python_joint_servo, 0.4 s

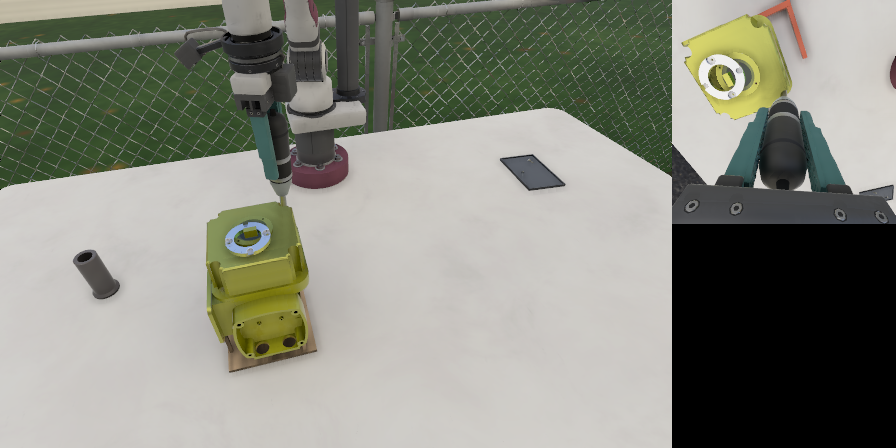R joints 17 21 83 -28 94 -111, 388 -115 278, -4 3 -100, -91 42 5, 35. Camera 866 -125 561, -74 15 -65, 22 97 -4
arm.servo_j([0.291, 0.371, 1.442, -0.490, 1.643, -1.930])
arm.gripper.move(0.035)

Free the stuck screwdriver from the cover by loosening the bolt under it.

arm.servo_j([0.300, 0.398, 1.406, -0.501, 1.694, -1.960])
arm.gripper.move(0.025)
